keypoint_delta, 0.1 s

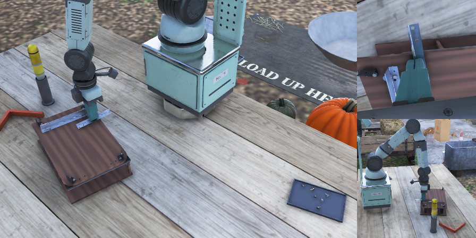R -282 778 917, 0 100 0, 62 0 -78, 0. Camera 871, -1 66 75, 100 1 0

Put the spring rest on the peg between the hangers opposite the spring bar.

R500482499503501496497501503
